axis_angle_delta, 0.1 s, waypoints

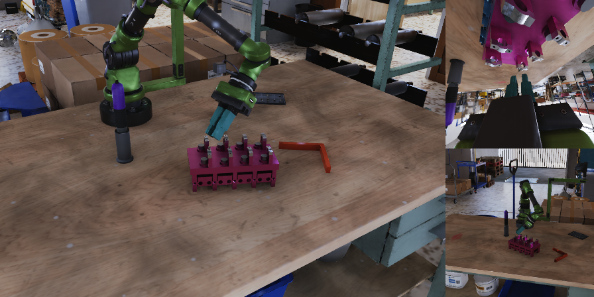R 483 40 144, 15 -66 -73, 97 24 -2, 11. Camera 1270 -463 631, -72 49 -49, 55 84 2

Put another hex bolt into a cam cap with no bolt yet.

position: -0.9 2.8 1.8; rotation: 0.63 0.69 0.37 6.8
